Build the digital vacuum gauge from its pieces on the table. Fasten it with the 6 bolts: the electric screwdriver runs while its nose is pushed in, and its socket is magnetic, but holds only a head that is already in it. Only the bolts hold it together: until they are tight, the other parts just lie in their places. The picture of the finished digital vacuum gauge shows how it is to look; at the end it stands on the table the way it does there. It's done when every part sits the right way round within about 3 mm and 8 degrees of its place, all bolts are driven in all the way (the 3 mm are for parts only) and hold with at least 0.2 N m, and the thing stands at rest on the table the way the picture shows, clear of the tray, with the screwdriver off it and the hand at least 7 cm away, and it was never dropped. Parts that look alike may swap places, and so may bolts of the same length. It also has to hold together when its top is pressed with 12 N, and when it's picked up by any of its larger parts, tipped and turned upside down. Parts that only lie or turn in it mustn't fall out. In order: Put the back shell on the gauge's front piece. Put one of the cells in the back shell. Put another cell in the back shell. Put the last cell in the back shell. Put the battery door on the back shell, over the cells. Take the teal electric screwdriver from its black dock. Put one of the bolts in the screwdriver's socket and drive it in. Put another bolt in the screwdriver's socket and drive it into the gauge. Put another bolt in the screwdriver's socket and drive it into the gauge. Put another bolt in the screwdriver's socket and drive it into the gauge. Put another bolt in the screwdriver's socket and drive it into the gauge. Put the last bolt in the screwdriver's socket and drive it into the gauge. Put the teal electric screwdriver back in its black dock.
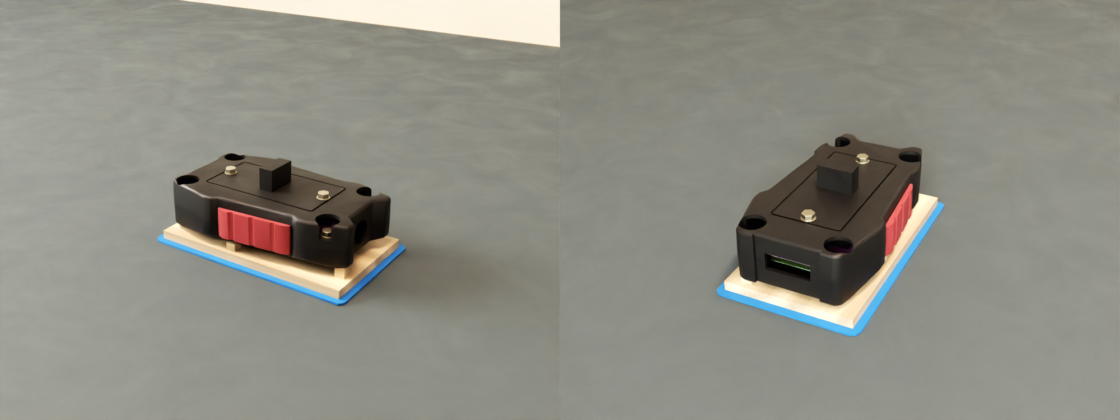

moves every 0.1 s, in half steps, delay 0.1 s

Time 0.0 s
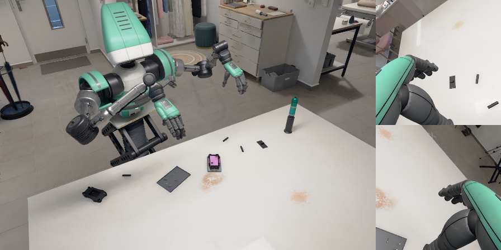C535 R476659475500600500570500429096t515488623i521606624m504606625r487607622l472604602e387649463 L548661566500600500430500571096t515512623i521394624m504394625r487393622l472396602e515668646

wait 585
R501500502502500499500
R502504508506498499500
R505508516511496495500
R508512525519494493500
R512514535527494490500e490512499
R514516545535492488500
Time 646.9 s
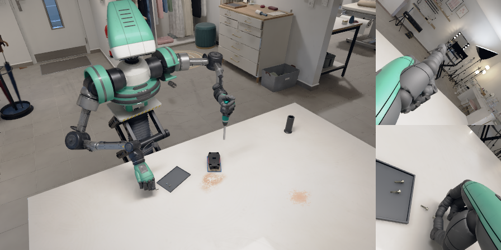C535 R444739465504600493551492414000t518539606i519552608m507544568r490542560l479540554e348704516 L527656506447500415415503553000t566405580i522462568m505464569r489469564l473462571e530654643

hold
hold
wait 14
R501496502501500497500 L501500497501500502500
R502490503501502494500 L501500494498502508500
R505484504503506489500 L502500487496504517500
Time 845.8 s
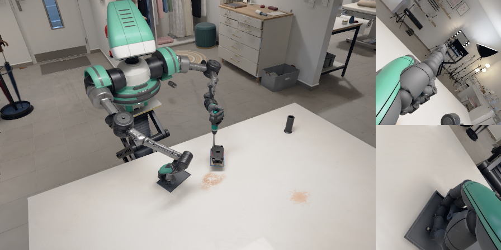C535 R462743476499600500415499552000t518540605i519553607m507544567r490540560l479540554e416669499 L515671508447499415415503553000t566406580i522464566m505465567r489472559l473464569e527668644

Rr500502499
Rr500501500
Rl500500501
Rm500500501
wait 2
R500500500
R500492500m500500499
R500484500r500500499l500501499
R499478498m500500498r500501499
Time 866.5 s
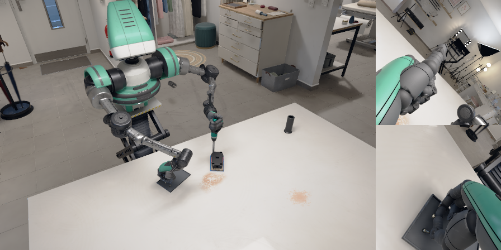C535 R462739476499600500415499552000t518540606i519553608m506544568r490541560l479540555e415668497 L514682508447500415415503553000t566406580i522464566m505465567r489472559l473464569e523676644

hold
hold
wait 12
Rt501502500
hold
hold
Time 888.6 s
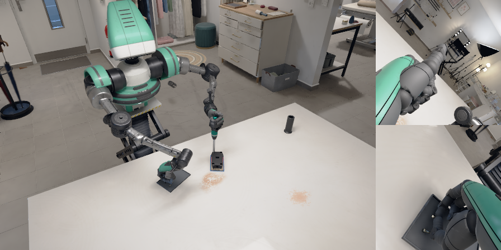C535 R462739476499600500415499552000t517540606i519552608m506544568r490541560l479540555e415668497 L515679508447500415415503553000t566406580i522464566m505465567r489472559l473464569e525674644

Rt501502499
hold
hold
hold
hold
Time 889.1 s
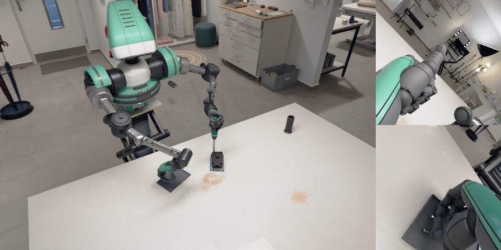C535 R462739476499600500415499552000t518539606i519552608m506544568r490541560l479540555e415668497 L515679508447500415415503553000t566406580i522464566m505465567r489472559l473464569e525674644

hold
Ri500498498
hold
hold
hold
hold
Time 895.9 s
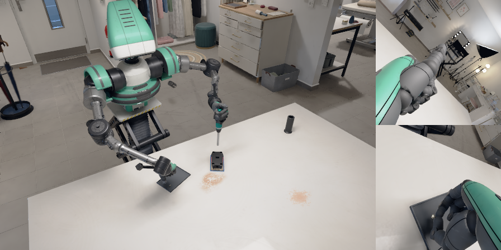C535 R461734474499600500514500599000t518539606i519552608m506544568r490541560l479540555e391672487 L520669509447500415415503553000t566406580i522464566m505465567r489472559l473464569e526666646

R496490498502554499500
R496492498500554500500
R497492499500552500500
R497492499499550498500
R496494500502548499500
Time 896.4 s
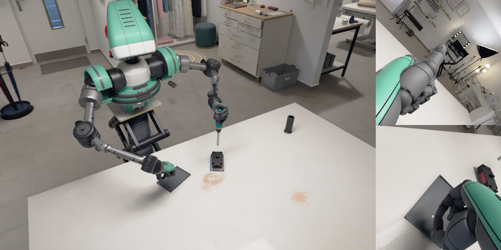C535 R461732474499600500557501582000t518539606i519552608m506544568r490541560l479540555e375672485 L520669509447500415415503553000t566406580i522464566m505465567r489472559l473464569e526666646

R496494498502538499500
R497494499500526500500
R500498500499516498500
R500500500
hold
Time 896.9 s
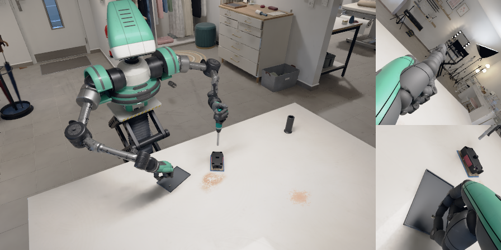C535 R460731473500600500574500568000t518539606i519552608m506544568r490541560l479540555e368672486 L520669509447500415415503553000t566406580i522464566m505465567r489472559l473464569e526666646

hold
hold
R498498501
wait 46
R500498500501508502500t500503499 L502498499499500503500
R499496498503518501500 L502496496500502507500
R499492498506532499500e474492500 L505494492497502514500
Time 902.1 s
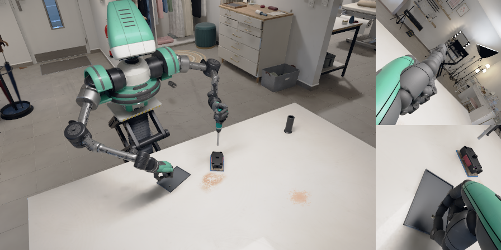C535 R460731473499600501576500565000t518540606i519552608m506544568r490541560l479540555e367672486 L520669509447498415415502553000t566406580i522464566m505465567r489472559l473464569e526667646

R499488498508542498500t500502499 L506490487494502518500
R500484500511548498500 L507490484494504520500
R500486500511550498500 L508490483492504521500
R499488498511550498500 L510494482493504523500
R497490499509550499500 L511498479493504523500
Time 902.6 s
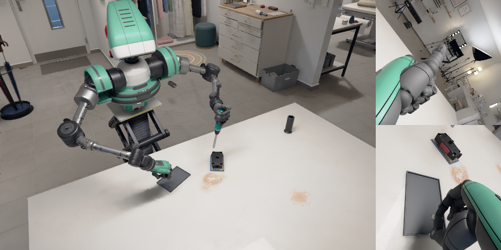C535 R460728473502600508595495531000t518540606i519553608m506544568r490541560l479540555e358670486 L522667505445484418418491556000t566406580i522464566m505465567r489472559l473464569e524676641

R498490501509550499500 L510498478491504524500
R499490503511550498500 L510502478491502524500
R501492502511550498500e475484501 L512504478491502524500
R500492500509550499500 L512506478493504523500
R500490500510548496500 L511512479493504523500
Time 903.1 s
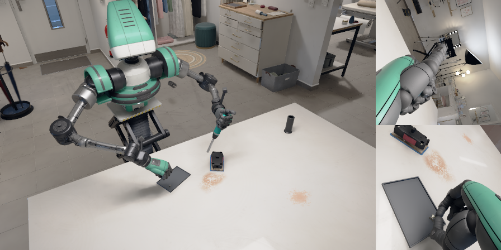C535 R461726473508599515599494486000t518540606i519553608m506544568r490541560l479540555e351667487 L525667500448466422423479560000t566406580i522464566m505465567r489472559l473464569e518690633

R501488502512548493500 L508510479491504524500
R498492501513548487500 L507516477492504526500
R498494501514546484500 L506516475492504526500
R497498502514546484500 L505522474493502523500
R499500503514546484500 L506526471493502523500
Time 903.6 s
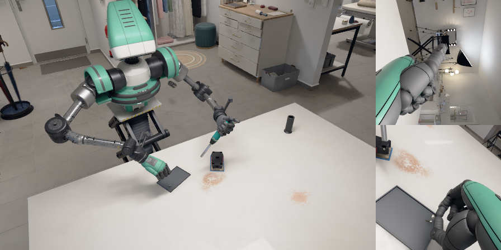C535 R461724473524595519584489447000t518540606i519553608m506544568r490541560l479540555e345668490 L528670494455449427432467565000t566406580i522464566m505465567r489472559l473464569e508702623

R499502503514546480500 L504528472491504524500
R499502506511546477500 L499528472491504524500
R498504508509544476500 L499526475493504523500
R500506507509544476500 L500524477493504523500
R501512506508544474500 L502522480494502520500
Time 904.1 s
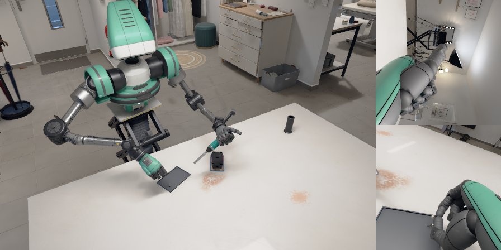C535 R462724474548587514554484417000t518540606i519552608m506544568r490541560l479540555e341676495 L529677487464435433441460570000t566406580i522464566m505465567r489472559l473464569e497709611

R500518504504542472500 L503520482495502519500
R500522504501540471500e501554537 L501516486497502514500
R500524504499536475500 L501510490498500508500r500497496
R500520504499528479500 L500504496500500504500
R500516504499520487500
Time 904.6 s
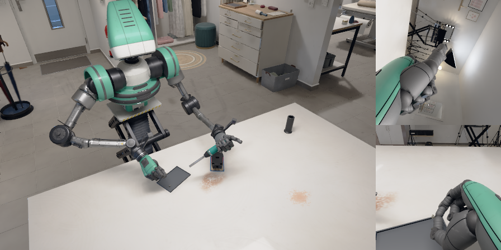C535 R462729475568573496518478404000t518540606i519552608m506544568r490541560l479540555e341689504 L530682483471429436447456573000t566406580i522464566m505465567r489472559l473464569e491710606

R501506502500510493500
R501502502501504497500
hold
hold
hold
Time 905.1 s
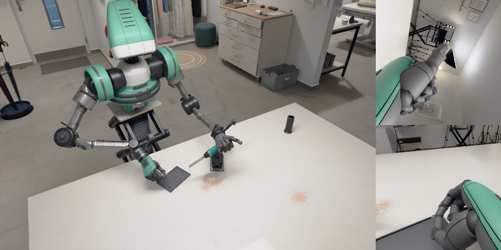C535 R463730475571569491510478403000t518540606i519552608m506544568r490541560l479540555e341691506 L530682483471429436448455573000t566406580i522464566m505465567r489472559l473464569e492710606

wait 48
R501500502 L500496500498500501500
R512498504 L498496501496502500500
R526496508502498499500 L497496502493504500500
R543496509504496495500 L497496507489508497500
R557496509505496492500 L495496508486510497500
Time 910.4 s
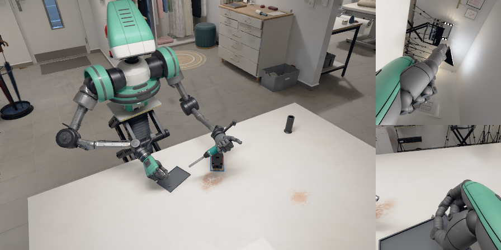C535 R468730476572569493511479403000t518540606i519552608m506544568r490541560l479540555e345694506 L529681484469426440450460577000t566406580i522464566m505465567r489472559l473464569e490711604

R564494512506496494500 L495494508485510498500
R567488513506496494500e555520494 L495494508485510498500
R557484512504498495500 L497494507489508497500
R547482511502500496500 L498496504492506498500
R535482511
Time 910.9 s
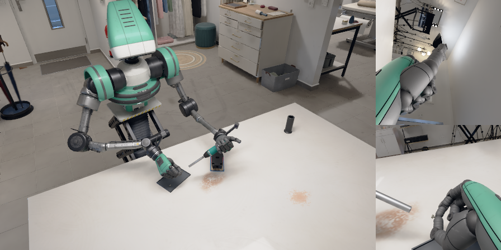C535 R483727479576565498512482402000t518540606i519552608m506544568r490541560l479540555e358699505 L528680486462421452455470584000t566406580i522464566m505465567r489472559l473464569e489710600

R527484509
R515488505
R504496502
R498498501
R498498501
hold
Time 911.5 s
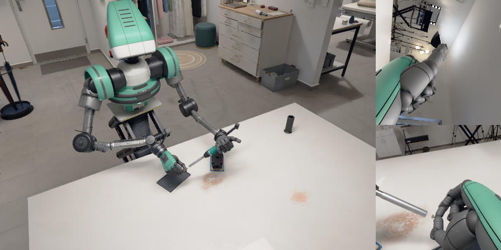C535 R487725480576565498512482402000t518540606i519552608m506544568r490541560l479540555e362700506 L528680486462421452455471584000t566406580i522464566m505465567r489472559l473464569e489710600

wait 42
R499498503502498499500
R500498504504496500500
R500498504508496502500
R504496502508494502500
R506494501506496501500
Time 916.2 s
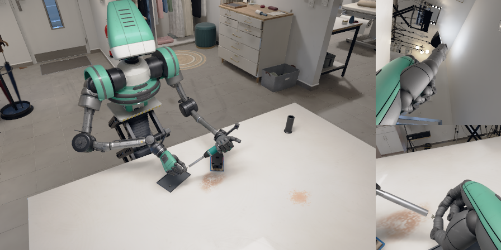C535 R487725481575566503515487402000t518540606i519552608m506544568r490541560l479540555e362699504 L528680486462421452455471584000t566406580i522464566m505465567r489472559l473464569e489710600

R506494501503498501500
R505496504
Re503494493
R501498502
hold
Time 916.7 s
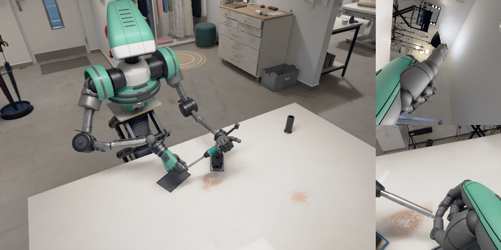C535 R488724481575566505516488402000t518540606i519552608m506544568r490541560l479540555e363698503 L528680486462421452455471585000t566406580i522464566m505465567r489472559l473464569e489710600

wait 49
R500498500t501504498m500500499l500500499
Ri501497499m500500498r499501498
R501496497l500501498
Rm500501498r500501498
Ri500497498
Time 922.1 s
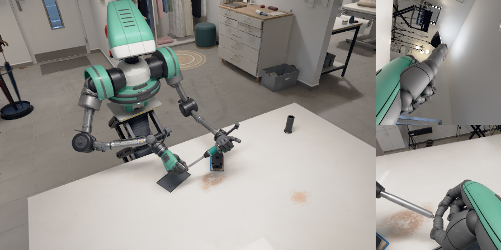C535 R489724481575566505516488402000t518540606i520552608m506544566r490542559l478541553e363698503 L528680486462421452455471585000t566406580i522464566m505465567r489472559l473464569e489710600

R501500502r500500499
Rm500500499
R502500503
Rl500500499
R500500500
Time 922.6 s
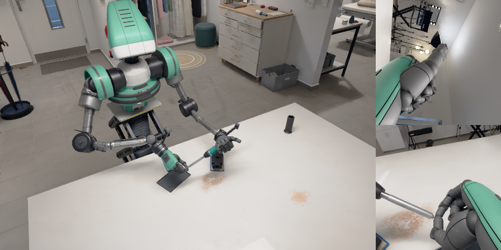C535 R489724481575566505516488402000t518540606i519552608m506545565r490542558l478541553e363698503 L528680486462421452455471584000t566406580i522464566m505465567r489472559l473464569e489710600

hold
hold
hold
R498496501
hold
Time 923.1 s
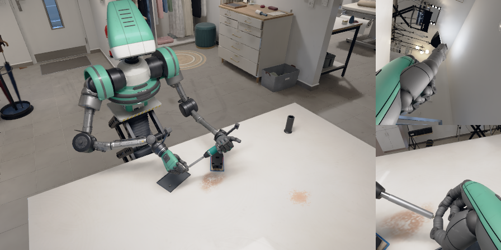C535 R489724481575566505516488402000t518540606i519552608m506545565r490542558l478541552e363698503 L528680486462421453455471584000t566406580i522464566m505465567r489472559l473464569e489710600

hold
R499500503
hold
R501500502
R502498499t500504498
